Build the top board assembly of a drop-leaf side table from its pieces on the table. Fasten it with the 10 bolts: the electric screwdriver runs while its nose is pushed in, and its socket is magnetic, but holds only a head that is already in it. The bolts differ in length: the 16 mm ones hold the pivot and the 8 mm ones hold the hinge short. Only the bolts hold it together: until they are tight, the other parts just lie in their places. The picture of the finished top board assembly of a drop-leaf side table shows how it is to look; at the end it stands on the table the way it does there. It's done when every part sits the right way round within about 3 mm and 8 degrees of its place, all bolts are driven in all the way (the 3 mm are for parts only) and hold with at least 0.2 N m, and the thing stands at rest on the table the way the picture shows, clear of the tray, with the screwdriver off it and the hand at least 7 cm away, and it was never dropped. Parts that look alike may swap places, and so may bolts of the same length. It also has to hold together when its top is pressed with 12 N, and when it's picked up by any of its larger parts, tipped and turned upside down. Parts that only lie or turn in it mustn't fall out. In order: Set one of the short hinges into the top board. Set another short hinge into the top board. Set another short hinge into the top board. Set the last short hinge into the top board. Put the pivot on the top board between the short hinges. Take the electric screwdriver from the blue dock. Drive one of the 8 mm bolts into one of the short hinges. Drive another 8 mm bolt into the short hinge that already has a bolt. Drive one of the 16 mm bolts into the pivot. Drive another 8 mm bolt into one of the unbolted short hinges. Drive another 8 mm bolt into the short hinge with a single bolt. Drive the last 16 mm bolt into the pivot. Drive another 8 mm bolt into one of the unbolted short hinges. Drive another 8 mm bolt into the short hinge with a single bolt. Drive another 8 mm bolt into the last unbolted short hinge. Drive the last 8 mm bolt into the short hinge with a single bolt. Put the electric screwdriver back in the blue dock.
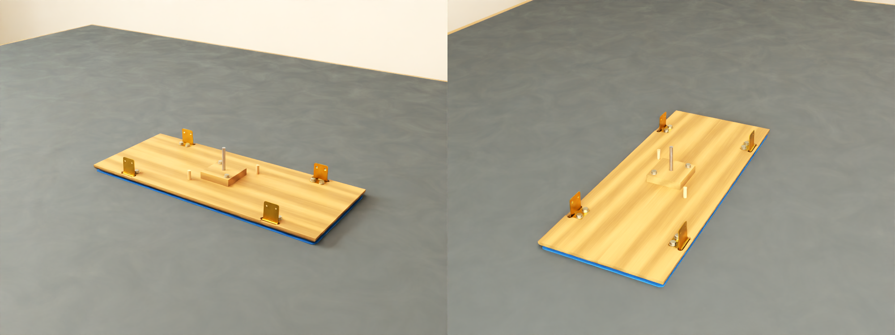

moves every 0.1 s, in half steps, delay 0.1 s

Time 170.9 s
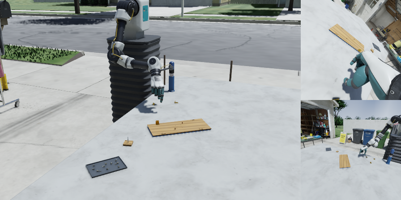C521 R511656670500600495516495401032t515515624i515579625m506543574r490540566l479539560e438607744

R473498581508500500500
R482498561506500500500
R491498538504500500500
R495498518
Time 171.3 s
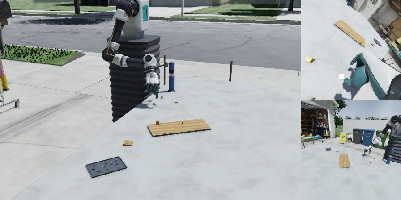C521 R506656685501600500516500401032t515515624i515579625m506543574r490540566l479539560e431607751

R500498506
hold
hold
hold
hold
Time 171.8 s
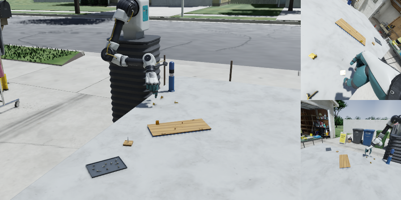C521 R506657687501600500516500401032t515515624i515579625m506543574r490540566l479539560e431607752

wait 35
R502492500
R502476502
R502456502
R502432502
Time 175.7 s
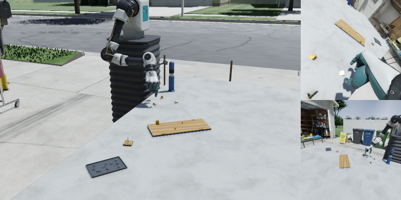C521 R506652687501600500516500401032t515515624i515579625m506543574r490540566l479539560e430606750

R502416502
R500408502
R500414502
R502434502
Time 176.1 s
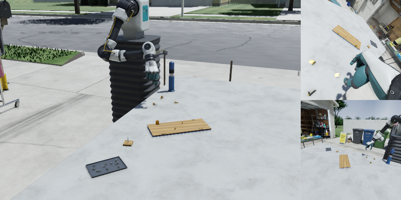C521 R505635687501600500516500401032t515515624i515579625m506543574r490540566l479539560e426600739

R504456502
R504478502
hold
hold
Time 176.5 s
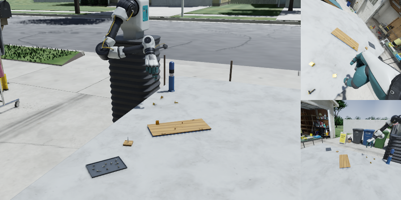C521 R505629687500600500516500401032t515515624i515579625m506543574r490540566l479539560e425597735

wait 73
R502500500500502500500
R500504498500508500500
R498512496500518500500
R498524498500528500500
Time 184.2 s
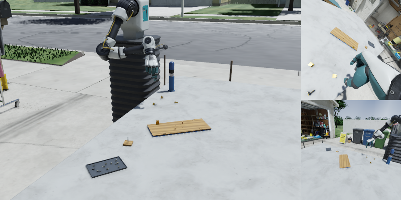C521 R505631686501600501510501401032t515515624i515579625m506543574r490540566l479539560e427599736

R498530498500534500500
R496532496500536502500
R494532494500536502500
R492534496500538500500
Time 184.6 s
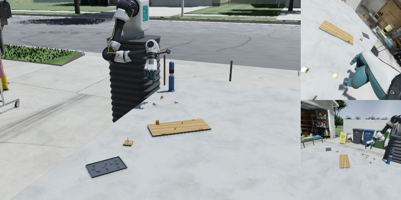C521 R504638685500600501485501401032t515515624i515579625m506543574r490540566l479539560e437607745

R490534496500538500500
R490534496500538500500
R492532494500538502500
R492532494500538502500
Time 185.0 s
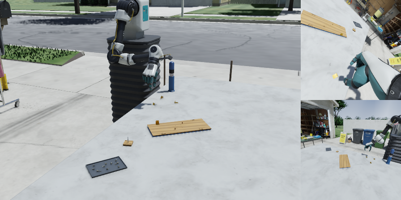C521 R502645683501600501458501409032t515515624i515579625m506543574r490540566l479539560e444610748

R492532494500538500500
R492532496500538500500
R490532496500538500500
R490532496500538500500
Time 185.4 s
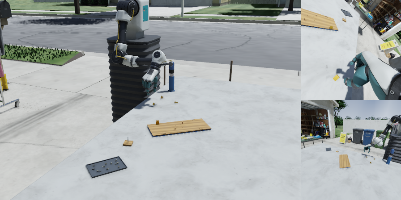C521 R500653682501600501435501424032t515515624i515579625m506543574r490540566l479539560e450611748

R490532496500538500500
R492530496500534502500
R494530496500526502500
R498532498500516500500
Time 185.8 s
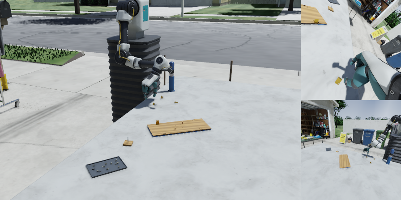C521 R498660681500600501418501442032t515515624i515579625m506543574r490540566l479539560e456611747

R500530500
R498526502500502500500
R498520502
R496514500
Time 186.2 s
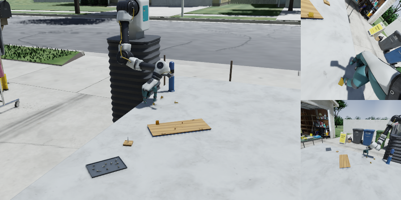C521 R497666680500600502417501445032t515515624i515579625m506543574r490540566l479539560e457611747

R494508496
R492502496
R490500496
R488502494
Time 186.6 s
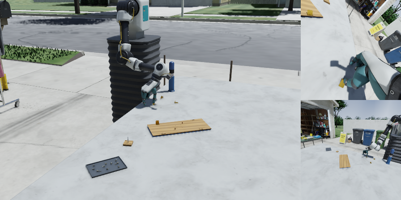C521 R496667679501600502417501445033t515513624i515579625m506543574r490540566l479539560e456611747

R488504492
R490506494
R488506496t501503501
R488504494t502503501
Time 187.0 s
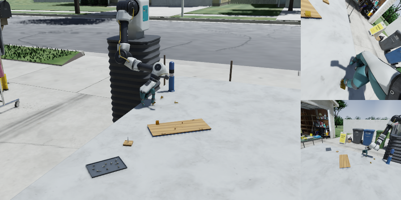C521 R493668678501600502417502445031t515515624i515579625m506543574r490540566l479539560e454610745

R494492496
R500472498t500499500
R510460508
R527458521
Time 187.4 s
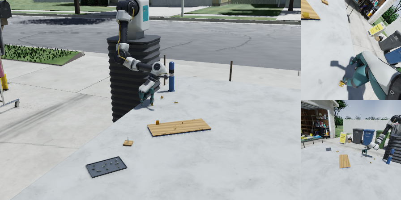C521 R493664677501600501417501445032t515515625i515579625m506543574r490540566l479539560e453610744

R539462529
R539470527
R527480519
hold
